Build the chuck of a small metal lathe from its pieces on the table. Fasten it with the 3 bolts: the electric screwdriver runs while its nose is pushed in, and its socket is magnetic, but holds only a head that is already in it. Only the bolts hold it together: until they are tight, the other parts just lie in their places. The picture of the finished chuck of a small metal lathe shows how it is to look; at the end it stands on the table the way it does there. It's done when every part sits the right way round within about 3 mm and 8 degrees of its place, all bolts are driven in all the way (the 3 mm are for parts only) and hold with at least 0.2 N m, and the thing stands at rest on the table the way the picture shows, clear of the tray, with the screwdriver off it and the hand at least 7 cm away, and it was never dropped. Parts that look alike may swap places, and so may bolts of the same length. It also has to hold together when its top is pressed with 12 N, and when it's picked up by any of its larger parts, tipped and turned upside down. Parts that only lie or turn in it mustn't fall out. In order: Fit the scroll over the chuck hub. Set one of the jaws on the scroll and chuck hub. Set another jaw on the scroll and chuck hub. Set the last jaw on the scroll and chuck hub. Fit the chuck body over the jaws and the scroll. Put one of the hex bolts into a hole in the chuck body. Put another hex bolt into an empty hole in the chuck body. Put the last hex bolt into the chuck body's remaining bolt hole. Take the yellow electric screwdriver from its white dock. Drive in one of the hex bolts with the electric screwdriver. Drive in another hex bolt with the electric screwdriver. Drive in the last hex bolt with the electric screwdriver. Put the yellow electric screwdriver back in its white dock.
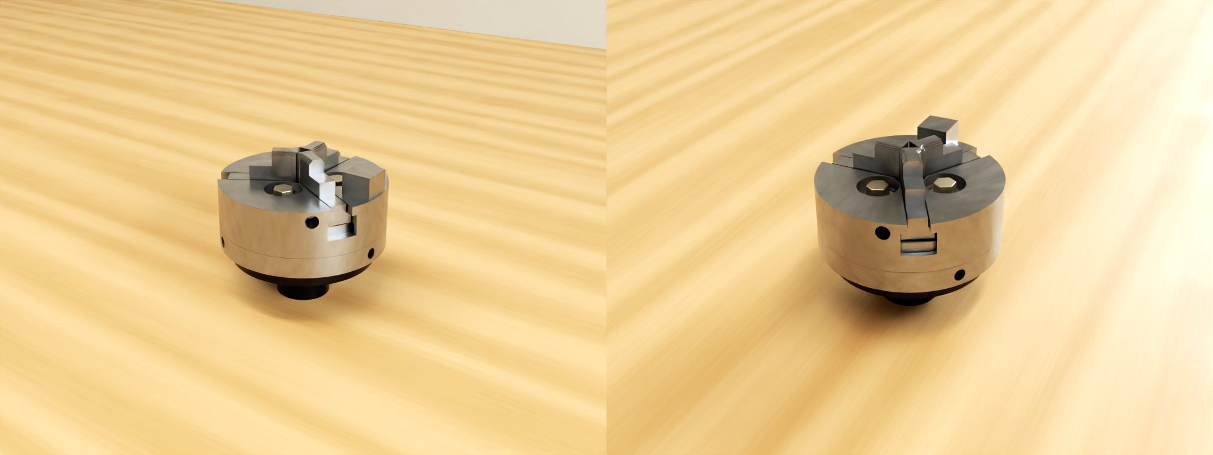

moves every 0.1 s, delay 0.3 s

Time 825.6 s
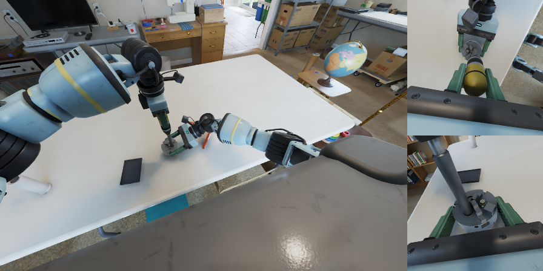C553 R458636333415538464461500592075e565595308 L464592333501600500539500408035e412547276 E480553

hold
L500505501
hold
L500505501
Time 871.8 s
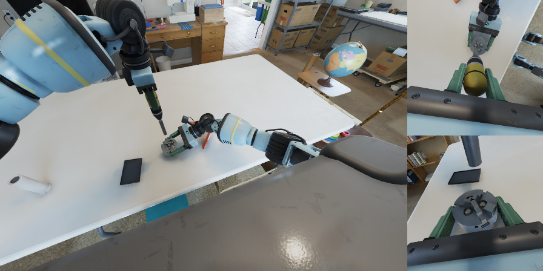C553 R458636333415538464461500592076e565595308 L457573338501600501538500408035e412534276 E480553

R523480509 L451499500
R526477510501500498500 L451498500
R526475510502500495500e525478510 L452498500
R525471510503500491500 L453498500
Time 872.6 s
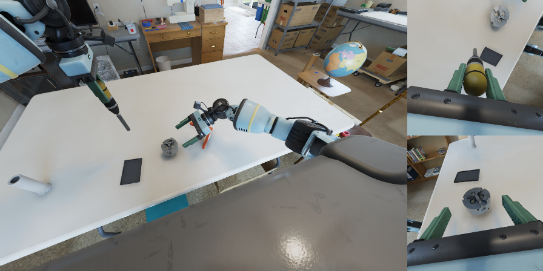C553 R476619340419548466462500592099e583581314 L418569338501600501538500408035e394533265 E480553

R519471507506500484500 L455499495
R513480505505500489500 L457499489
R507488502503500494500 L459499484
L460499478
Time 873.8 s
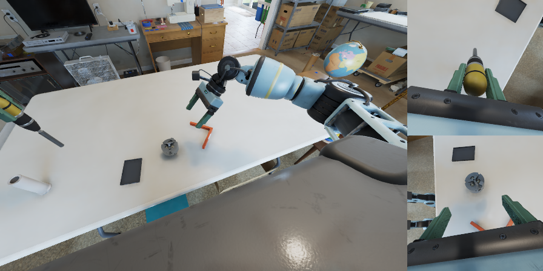C553 R489599345441577475461500592099e588560320 L364568314501600500538500408035e372531238 E480553

L467498467
L467499467
L470503471
L480511482
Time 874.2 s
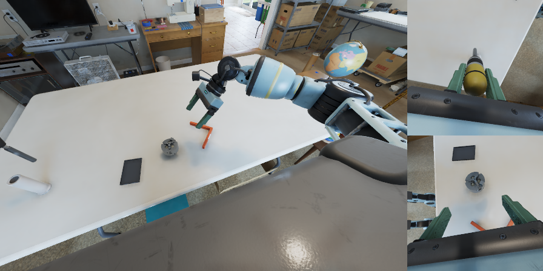C553 R488599345441577475461500592099e588560320 L348569300501600500538500408035e366534226 E480553

L489519492
L496525498
L500528499
L501528499
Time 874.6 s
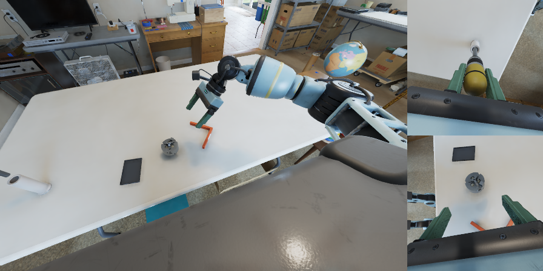C553 R488599345441577475461500592099e588560321 L338573290501600500538500408035e364537219 E480553

L500527498
L500527499
L500526500
L500523500
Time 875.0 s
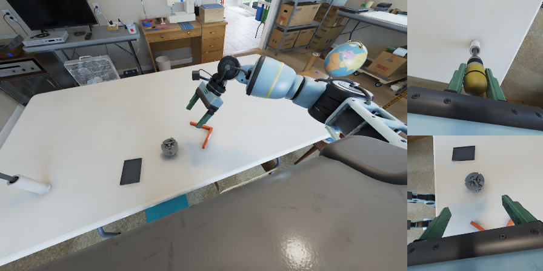C553 R488599345441577475461500592099e588560320 L337585289501600500538500408035e363541217 E480553

L500518499
L500512499
L500506500
hold
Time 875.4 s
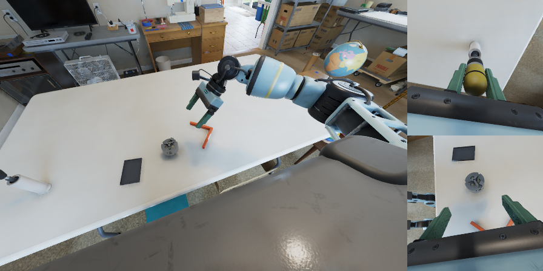C553 R488599345441577475461500592099e588560320 L337597289501600500538500408035e363545216 E480553

hold
L500499500
hold
hold
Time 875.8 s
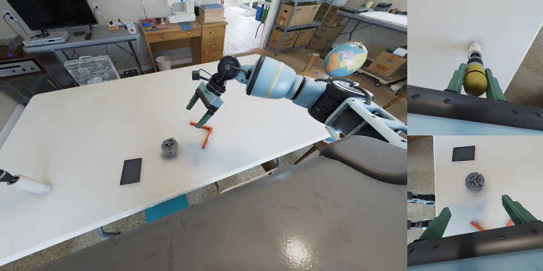C553 R488599345441577475461500592099e587560320 L337599289501600500538500408035e363546216 E480553

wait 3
L501499500
L501500500
L500501500e500497500
L500503500
L501503500
L501505500
L500504500
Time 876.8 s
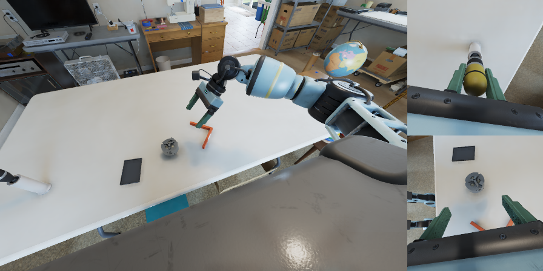C553 R488599345441577475461500592099e587560320 L337600289501600500538500408035e363545216 E480553

L500504500
L501504500
L500504500
L500504500
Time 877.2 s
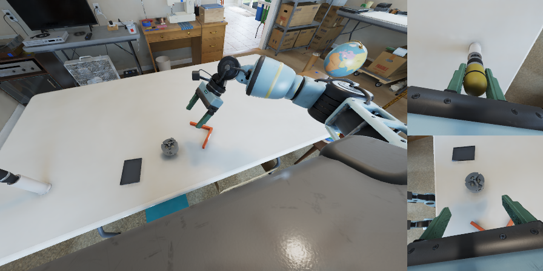C553 R488599345441577475461500592099e587560320 L337603289501600500538500408035e363546216 E480553

L500504499
L500499500
hold
hold
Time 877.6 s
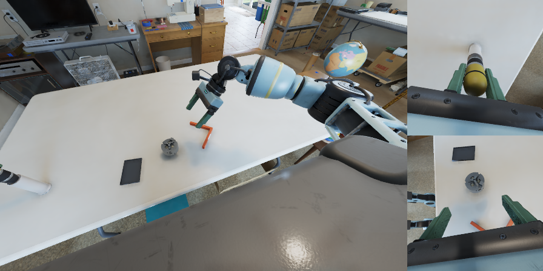C553 R488599345441577475461500592099e587560321 L337604289501600500538500408035e362547216 E480553

hold
hold
hold
hold
hold
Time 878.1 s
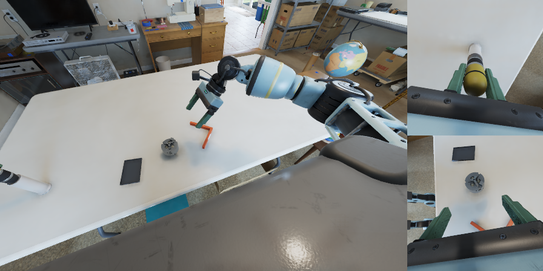C553 R488599345441577475461500592099e587560320 L337604289501600500538500408035e363547216 E480553

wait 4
L500500499500500500514
L500500499500500500509
hold
hold
L500499500500500500525
L500495500
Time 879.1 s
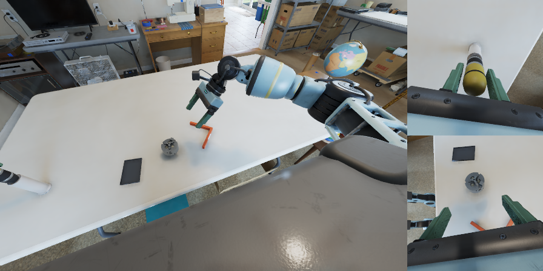C553 R488599345441577475461500592099e587560321 L337604289501600500538500408044e363547216 E480553

L500489500500500500519
L500480500
L501473500
L501471501
L500473501
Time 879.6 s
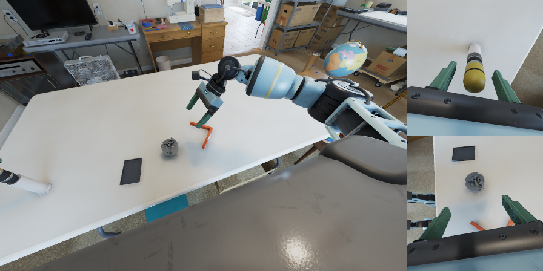C553 R488599345441577475461500592099e587560320 L337601289501600500538500408070e363545216 E480553

L500476500
L500480500
L500486500
L500491500
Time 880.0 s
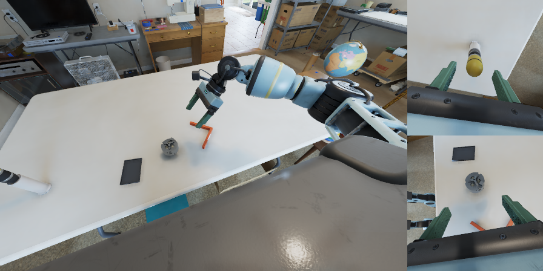C553 R488599345441577475461500592099e587560320 L337588289501600500538500408070e363542216 E480553

hold
hold
hold
hold
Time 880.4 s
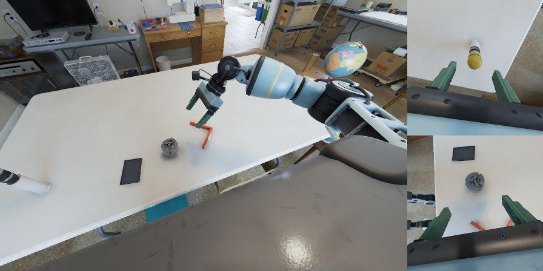C553 R488599345441577475461500592099e587560320 L337583289501600500538500408070e363540217 E480553

hold
hold
hold
hold
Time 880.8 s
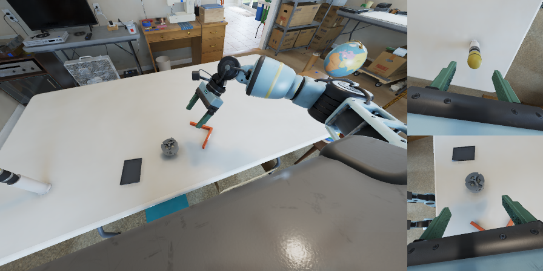C553 R488599345441577475461500592099e587560320 L337583289501600500538500408070e363540217 E480553

hold
hold
hold
hold
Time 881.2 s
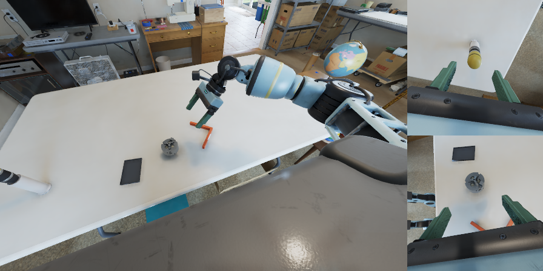C553 R488599345441577475461500592099e587560320 L337583289501600500538500408070e363540217 E480553

done
